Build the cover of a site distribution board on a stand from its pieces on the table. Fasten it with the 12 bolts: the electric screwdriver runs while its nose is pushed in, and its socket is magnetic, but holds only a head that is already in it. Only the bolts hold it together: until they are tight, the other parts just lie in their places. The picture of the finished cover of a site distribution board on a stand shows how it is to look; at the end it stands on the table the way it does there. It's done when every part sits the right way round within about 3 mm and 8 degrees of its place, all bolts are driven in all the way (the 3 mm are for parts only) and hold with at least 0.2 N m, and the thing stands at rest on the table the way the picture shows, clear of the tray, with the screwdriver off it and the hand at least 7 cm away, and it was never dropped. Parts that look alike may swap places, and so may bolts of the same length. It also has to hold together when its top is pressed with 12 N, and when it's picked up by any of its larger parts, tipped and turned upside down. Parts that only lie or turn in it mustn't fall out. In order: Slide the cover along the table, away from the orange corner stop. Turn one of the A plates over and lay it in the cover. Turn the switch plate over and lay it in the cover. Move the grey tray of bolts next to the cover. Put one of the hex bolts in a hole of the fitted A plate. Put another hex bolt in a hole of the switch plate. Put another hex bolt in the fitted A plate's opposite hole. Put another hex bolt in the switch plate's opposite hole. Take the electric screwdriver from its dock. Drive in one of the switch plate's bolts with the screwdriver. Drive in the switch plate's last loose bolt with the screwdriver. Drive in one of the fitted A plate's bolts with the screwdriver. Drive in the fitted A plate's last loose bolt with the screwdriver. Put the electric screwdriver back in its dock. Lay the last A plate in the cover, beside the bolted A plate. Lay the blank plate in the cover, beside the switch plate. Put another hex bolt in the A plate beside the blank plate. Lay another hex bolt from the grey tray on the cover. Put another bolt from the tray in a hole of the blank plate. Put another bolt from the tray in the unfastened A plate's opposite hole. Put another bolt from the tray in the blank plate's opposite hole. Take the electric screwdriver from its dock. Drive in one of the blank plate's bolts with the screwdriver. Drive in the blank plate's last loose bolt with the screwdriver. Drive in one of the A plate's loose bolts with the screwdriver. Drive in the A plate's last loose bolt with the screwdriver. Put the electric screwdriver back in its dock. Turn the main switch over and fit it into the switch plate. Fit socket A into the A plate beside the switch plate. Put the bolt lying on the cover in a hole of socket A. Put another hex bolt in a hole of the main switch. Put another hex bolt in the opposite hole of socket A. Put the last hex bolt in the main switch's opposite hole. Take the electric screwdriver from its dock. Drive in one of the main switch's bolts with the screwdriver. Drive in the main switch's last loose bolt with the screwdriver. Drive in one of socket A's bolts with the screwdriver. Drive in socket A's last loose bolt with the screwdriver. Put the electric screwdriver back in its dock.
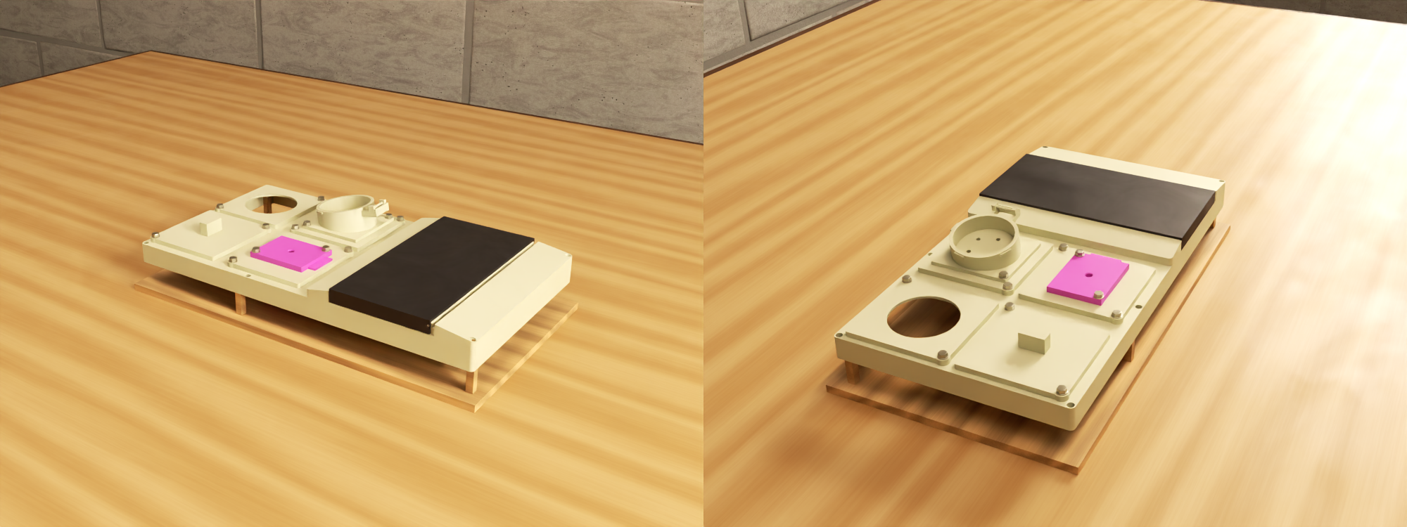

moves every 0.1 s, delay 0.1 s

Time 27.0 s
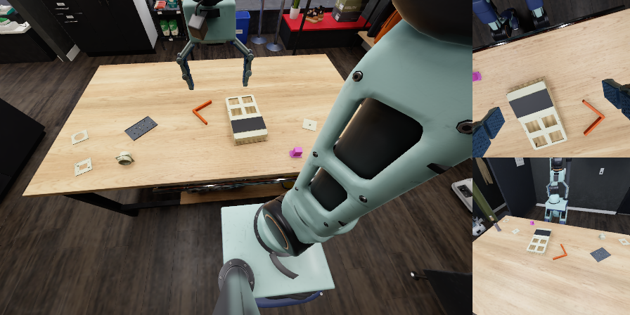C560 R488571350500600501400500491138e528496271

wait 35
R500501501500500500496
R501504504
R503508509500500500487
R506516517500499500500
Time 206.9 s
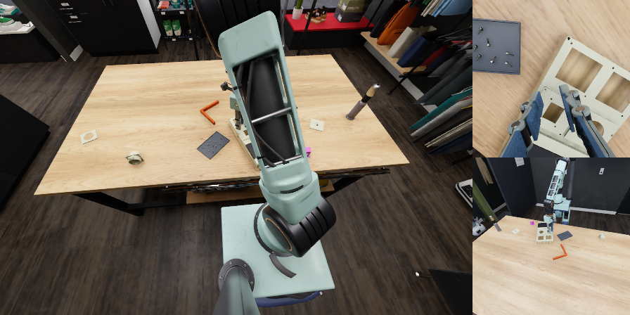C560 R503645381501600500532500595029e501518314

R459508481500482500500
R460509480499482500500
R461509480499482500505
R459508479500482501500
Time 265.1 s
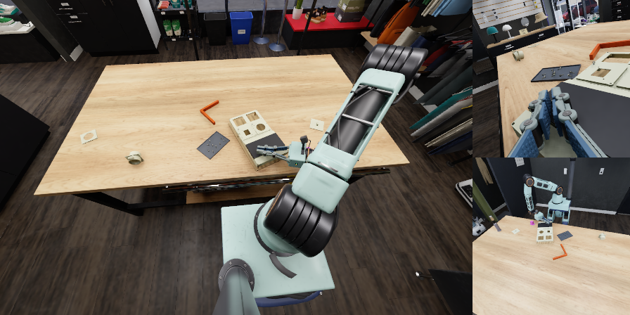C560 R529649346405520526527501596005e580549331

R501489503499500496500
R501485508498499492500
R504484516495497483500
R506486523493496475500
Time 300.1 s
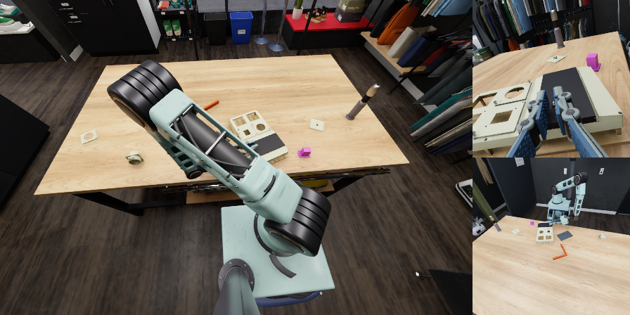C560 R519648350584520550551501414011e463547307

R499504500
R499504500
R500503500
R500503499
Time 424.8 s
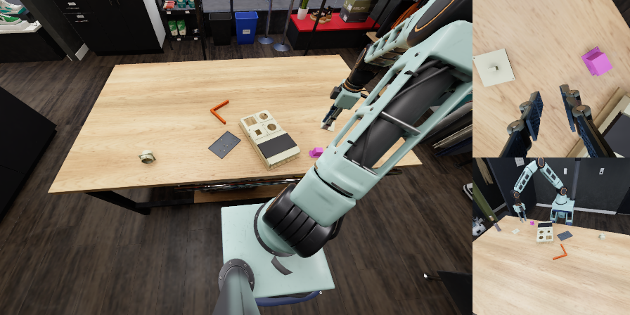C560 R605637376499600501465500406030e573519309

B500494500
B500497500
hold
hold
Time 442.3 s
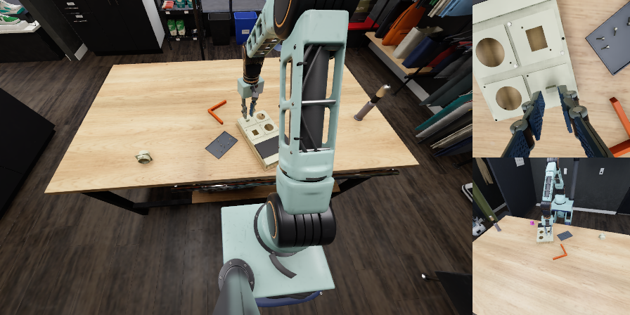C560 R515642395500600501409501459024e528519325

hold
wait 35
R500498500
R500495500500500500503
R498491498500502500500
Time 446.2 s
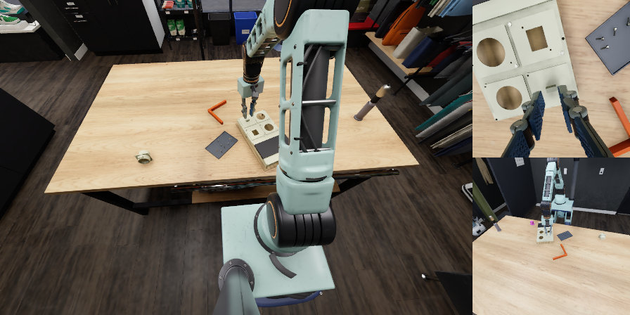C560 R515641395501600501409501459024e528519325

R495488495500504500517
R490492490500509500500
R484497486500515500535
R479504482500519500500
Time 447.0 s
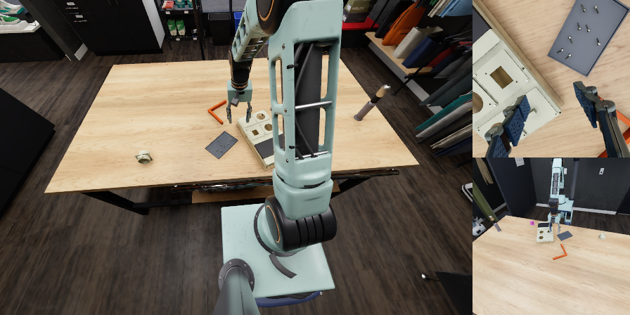C560 R504640385501600501400501495070e520514317

R475509478500523500523
R473509478500524500500
R471509477500525500505
R470510477500526500500
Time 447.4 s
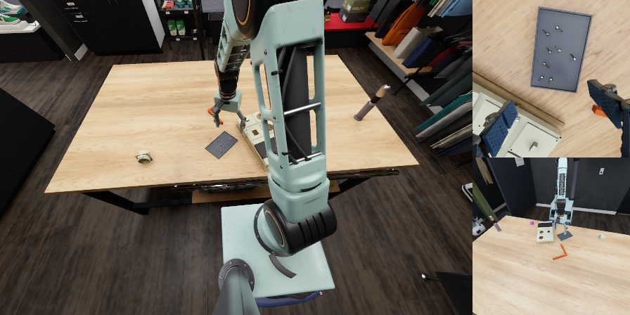C560 R493644376501600501405501530107e512513314

R473509477500525501500
R481506483500518501500
R489503489500511500500
R495501495499505500500
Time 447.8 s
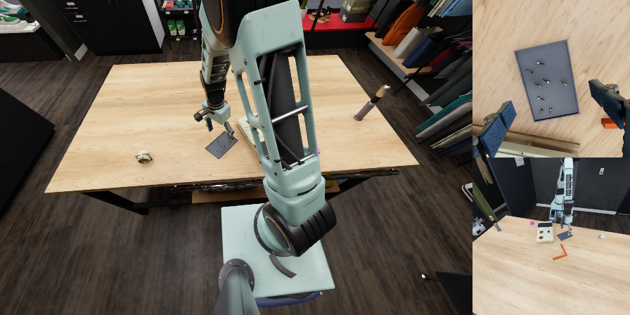C560 R482647366501600501422500562110e504513309

R498501498
hold
hold
hold
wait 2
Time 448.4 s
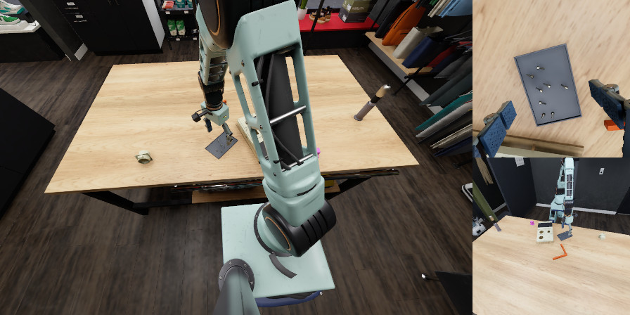C560 R481648365501600500423501564111e503513309

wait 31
R500499500500500500503
R500498500
R500497500500498500486
R499497501500493500500
R499498503500487500465
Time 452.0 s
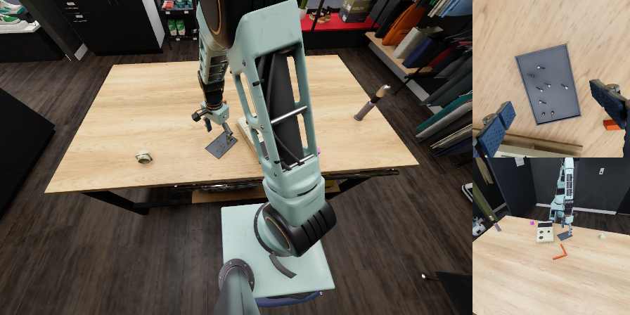C560 R481647365501600500422501562107e504513309

R499501504500483500500
R498504504500479500474
R497507503500478500500
R498508503500478500472
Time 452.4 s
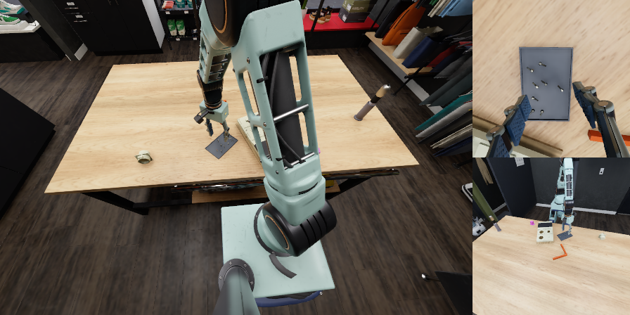C560 R480647366501600500409501542068e505513310

R498507504501476500500
R498506505501476500484
R497508504500474500500
R498510503500474500500
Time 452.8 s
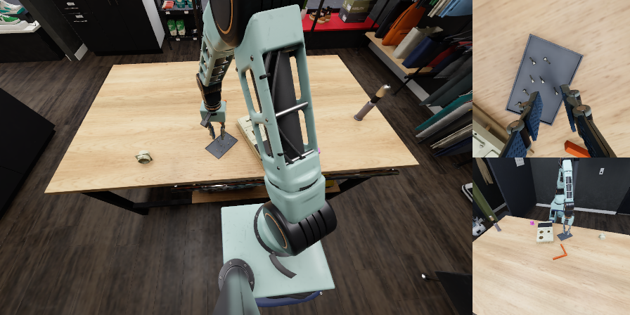C560 R479651368501600501400501502033e506515314

R499513503500480500500
R499514502500487500500
R500512501500493500500
R500507500
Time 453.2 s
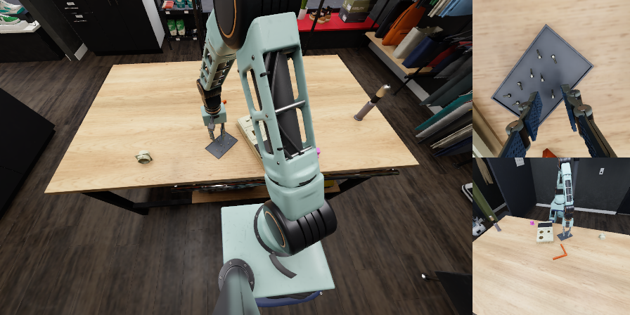C560 R478657369501600501403501475033e507519319

R500503500
R500501501500500501500
R500500500
R500500500500500500500
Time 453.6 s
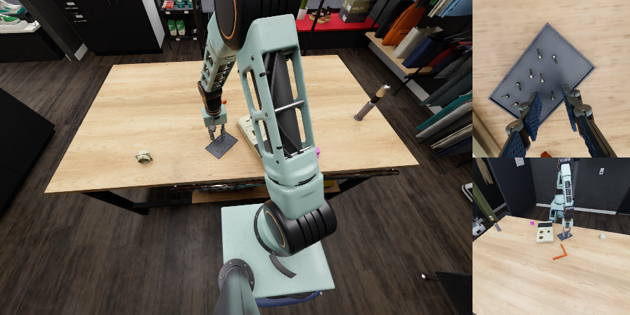C560 R478658369500600501403500474033e507520320

hold
hold
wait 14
R500500500500500500489
R500501500
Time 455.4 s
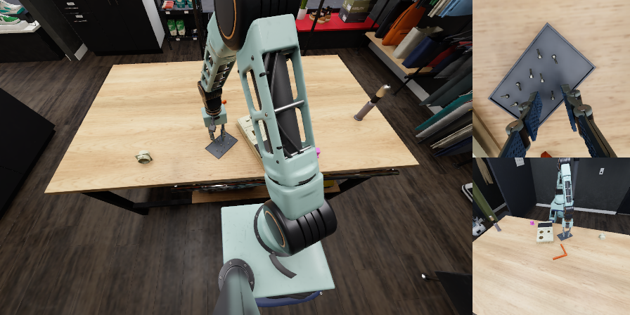C560 R478658369500600501403500474033e507520320

R500503499500500500479
R500504499
R500504500
R500504500
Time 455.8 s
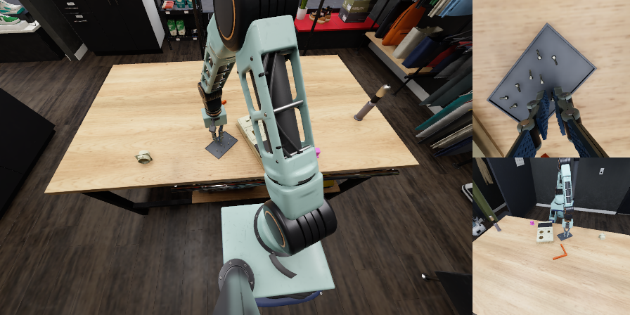C560 R478659369500600501403500474011e507520320

R500503500
R500503500
R500503500
R499503500
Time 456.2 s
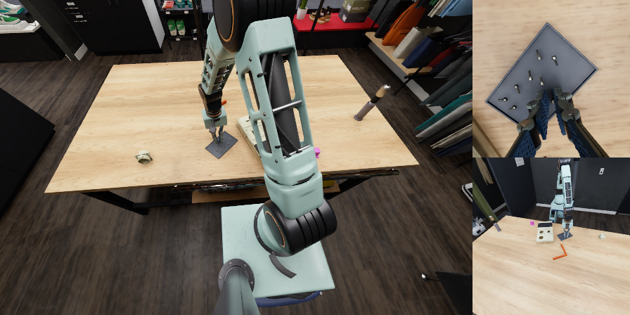C560 R478661369500600501403500474011e506521321

R499503500
R500503500
R500500500
hold
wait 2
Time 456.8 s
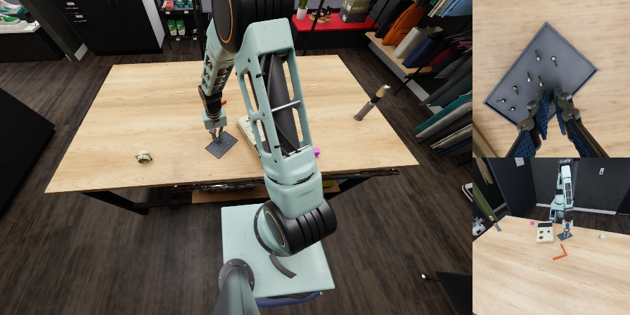C560 R478661369500600501403500474011e506522322

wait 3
R500500500500500500496
hold
R501500500500500500496
hold
hold
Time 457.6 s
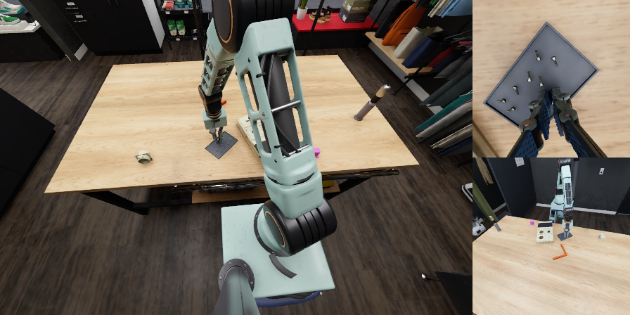C560 R478661369500600501403500474007e506522322

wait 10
R500499500
R500497500
R501492500500499500500
R504484500500497500500
R508476498499493500500
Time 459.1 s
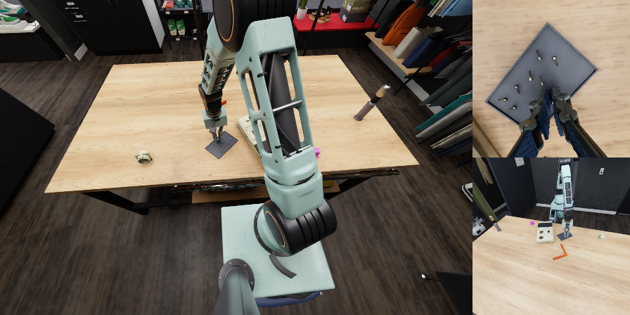C560 R478660369500600501404500474007e507521321

R515469496499488500500
R521466495500484500500
R526466493500480500500
R529471491500477499500
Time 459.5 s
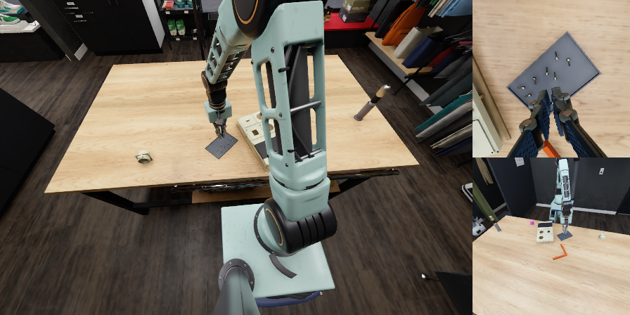C560 R484647368500600501409500458007e515513314

R533480491499474499500
R536488490499471500500
R539494489499468500500
R541498487500466500500
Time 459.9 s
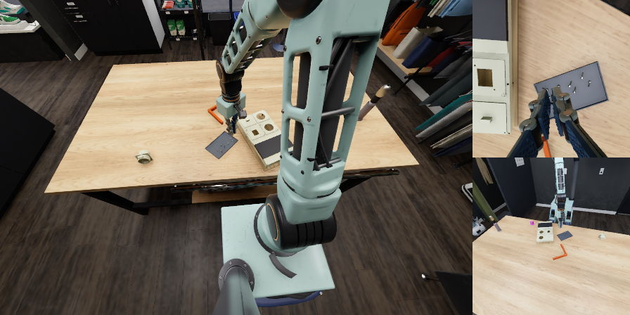C560 R498637363499600500432500426007e525506306

R541501489500465500500
R539504490500467499500
R537510491500468499500
R535514490500470499500
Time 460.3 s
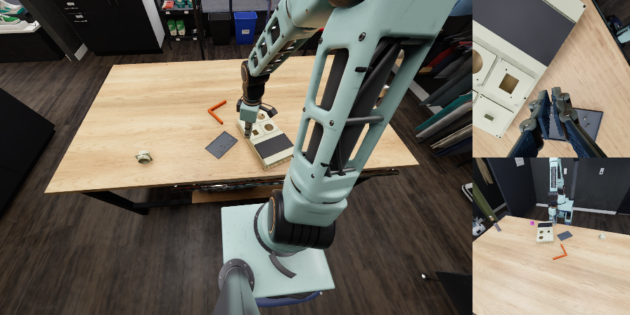C560 R516638358499600501477500403007e535503300

R532515490499473500500
R529514491499476500500
R522512493500482499500
R514509496501488499500
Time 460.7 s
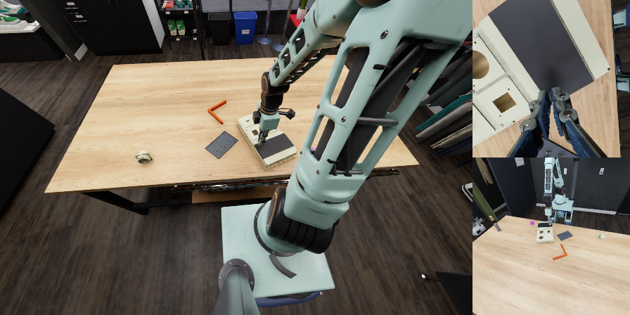C560 R530644354499600499519500402007e542504301

R507506498
R502504499500498500500
R500502500
hold
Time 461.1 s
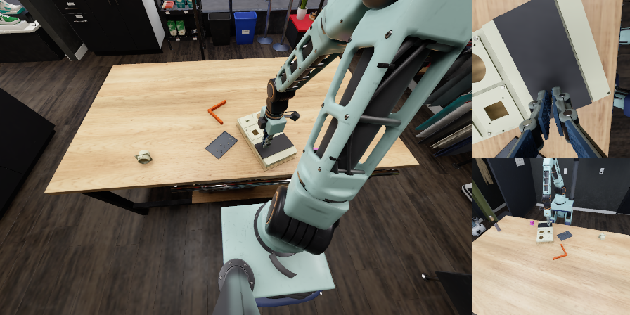C560 R534647353499600500529500404007e544505302

hold
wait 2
R500501500
hold
R500502500
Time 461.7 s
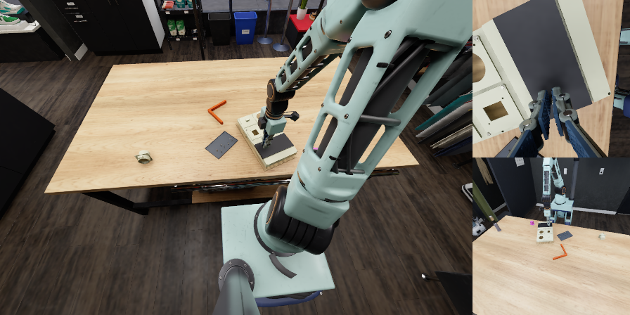C560 R534647353499600500530500405007e545505303

R500503500
R500503500
R499502500
R499502500
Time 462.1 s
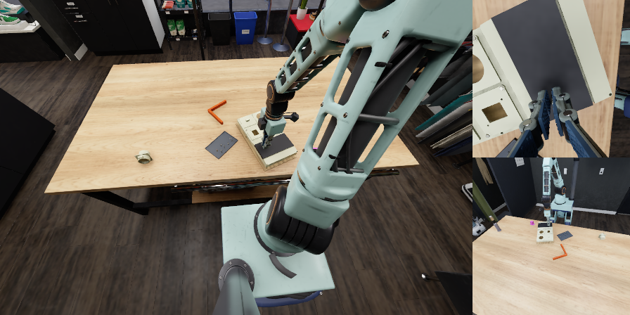C560 R534648353499600500530500404007e545506304

R500500500
hold
hold
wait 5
R500500500500500500505
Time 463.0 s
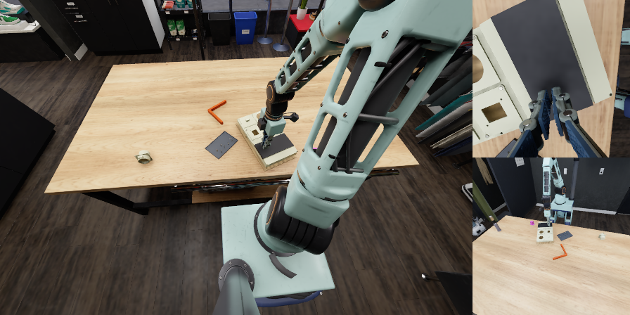C560 R534648353499600500530500405006e545506304

hold
hold
hold
R500499500
